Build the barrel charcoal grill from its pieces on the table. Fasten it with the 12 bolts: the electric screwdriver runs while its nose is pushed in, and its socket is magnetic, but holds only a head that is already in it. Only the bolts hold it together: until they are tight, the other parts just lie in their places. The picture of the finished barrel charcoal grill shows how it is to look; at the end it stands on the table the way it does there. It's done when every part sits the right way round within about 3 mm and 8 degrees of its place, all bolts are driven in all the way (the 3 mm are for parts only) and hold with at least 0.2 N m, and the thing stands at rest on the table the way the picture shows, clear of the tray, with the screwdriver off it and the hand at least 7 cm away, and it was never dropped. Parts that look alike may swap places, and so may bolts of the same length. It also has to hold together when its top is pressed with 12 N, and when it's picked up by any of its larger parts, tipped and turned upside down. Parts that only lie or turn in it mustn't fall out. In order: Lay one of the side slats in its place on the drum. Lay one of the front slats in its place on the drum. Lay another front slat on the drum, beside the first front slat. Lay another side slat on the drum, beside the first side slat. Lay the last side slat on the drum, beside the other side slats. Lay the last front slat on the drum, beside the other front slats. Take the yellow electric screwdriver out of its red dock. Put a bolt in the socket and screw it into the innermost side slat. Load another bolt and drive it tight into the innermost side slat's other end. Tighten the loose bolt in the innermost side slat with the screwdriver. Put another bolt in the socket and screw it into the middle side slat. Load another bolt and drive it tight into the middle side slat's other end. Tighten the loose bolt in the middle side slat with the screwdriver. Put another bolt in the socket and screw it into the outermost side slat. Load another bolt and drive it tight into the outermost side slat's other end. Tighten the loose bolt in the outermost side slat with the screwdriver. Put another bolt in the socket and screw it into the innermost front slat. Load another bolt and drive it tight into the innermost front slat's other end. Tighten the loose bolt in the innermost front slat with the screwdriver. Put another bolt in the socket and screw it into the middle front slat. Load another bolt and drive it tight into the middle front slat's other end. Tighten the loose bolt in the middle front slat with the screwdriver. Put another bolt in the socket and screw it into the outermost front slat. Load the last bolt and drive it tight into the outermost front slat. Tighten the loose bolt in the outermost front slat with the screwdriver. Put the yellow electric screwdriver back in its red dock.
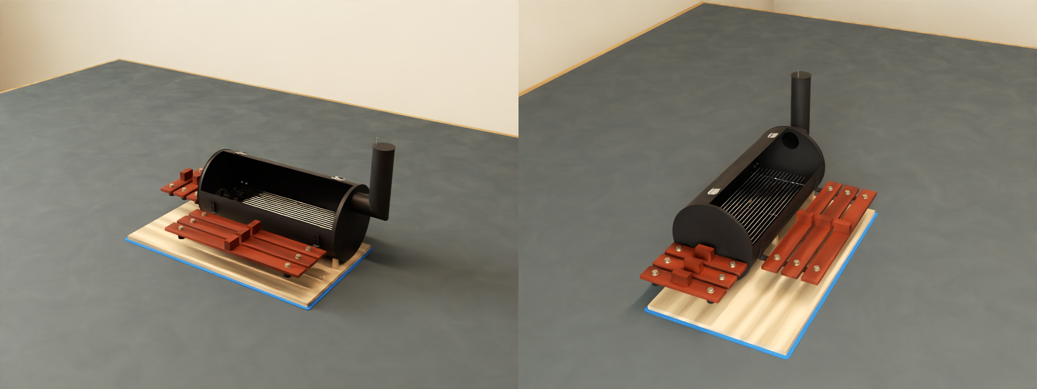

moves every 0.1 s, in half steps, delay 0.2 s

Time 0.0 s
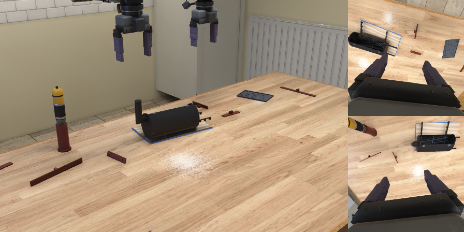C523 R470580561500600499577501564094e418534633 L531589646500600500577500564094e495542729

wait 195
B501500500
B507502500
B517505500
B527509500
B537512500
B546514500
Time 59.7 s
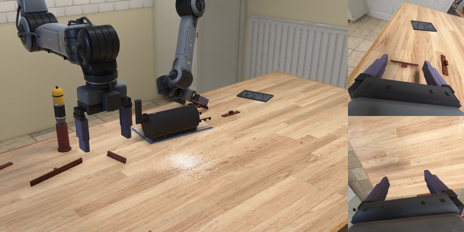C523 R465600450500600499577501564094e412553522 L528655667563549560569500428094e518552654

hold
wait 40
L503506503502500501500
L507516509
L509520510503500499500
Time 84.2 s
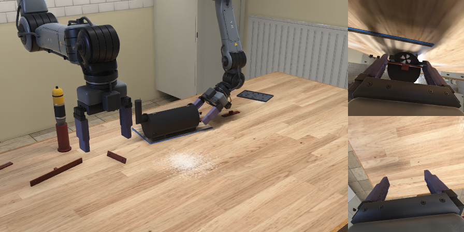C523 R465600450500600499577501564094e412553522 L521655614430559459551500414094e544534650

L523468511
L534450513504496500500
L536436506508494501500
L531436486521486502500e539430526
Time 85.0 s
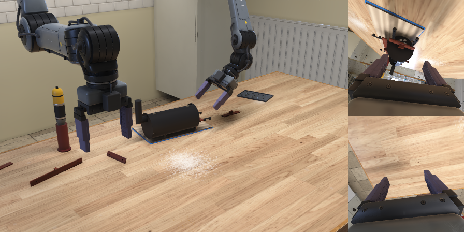C523 R465600450500600499577501564094e412553522 L531636609439571463568522430094e556514660

L508486458539464498500
L510490457537462498500
L512496459536460495500
L512498459535460494500
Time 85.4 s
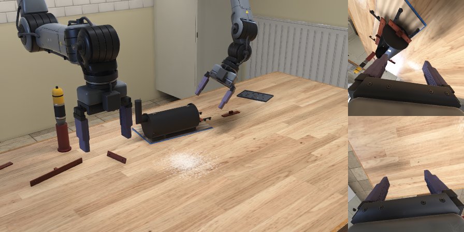C523 R465600450500600499577501564094e412553522 L533633600449580469583537458094e557511660

L513500460530462495500e506504474
L515506461523470496500
L513512466516480498500
L506508479507490498500
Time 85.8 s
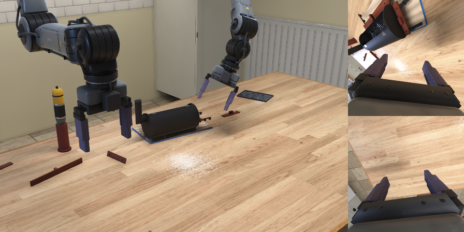C523 R465600450500600499577501564094e412553522 L537634592460588475591539491094e558512655

hold
hold
L500500500500500500500
hold
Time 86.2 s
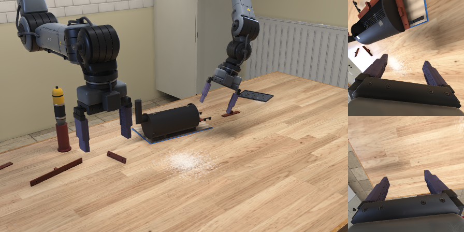C523 R465600450500600499577501564094e412553522 L537635589461589477592539496094e558513653

hold
B500501500
B496506500
B490516500
B484528500
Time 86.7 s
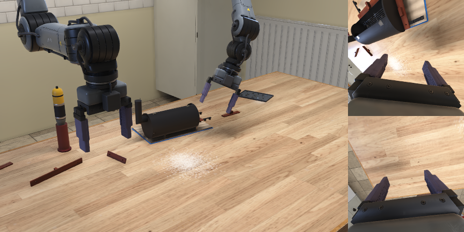C523 R465600450500600499577501564094e412553523 L538635589461589477592539497094e558514654

B478538500
B473546500
B470550500
B469552500
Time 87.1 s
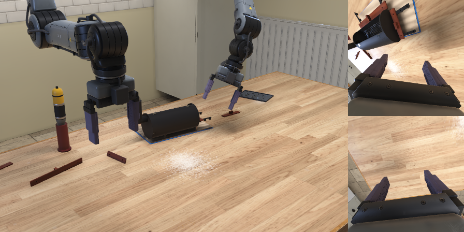C523 R470600465500600499577501564094e418553540 L543635604461589477592539496094e564514671

B470552500
L500500500 B472548499
B475542499
B480534500
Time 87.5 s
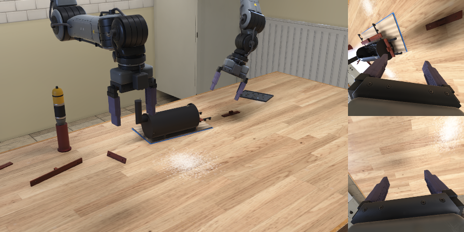C523 R479600490500600499577501564094e427553565 L552635629461589477592539497094e573514696

B486524500
B492512500
hold
hold
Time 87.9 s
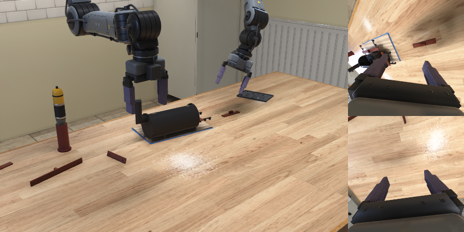C523 R484600506500600499577501564094e431553578 L557635645461589477592539496094e578513708

hold
hold
hold
hold
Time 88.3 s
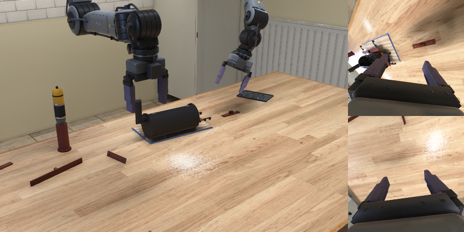C523 R484600505500600499577501564094e431553577 L557635644461589477592539496094e577514708

hold
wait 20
L500504500503498499485
L502520501509490493500
L504534501518478488460
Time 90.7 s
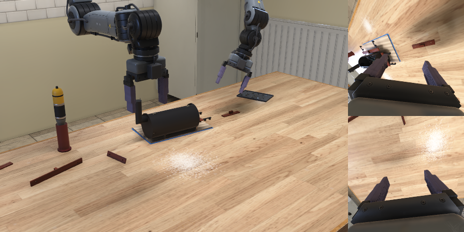C523 R484600505500600499577501564094e431553578 L557635644462589477592539497094e577514708

L505536504524468484460
L509532506526462478460
L508530507527460474469
L507530505525460473500
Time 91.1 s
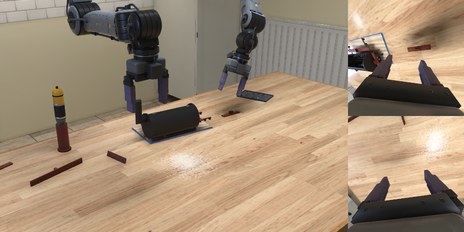C523 R484600505500600499577501564094e431553578 L558642645474595484594529519057e576518705

L506534502521462474500
L507538505516468476500
L505538504508482486500
L501532503502494494500
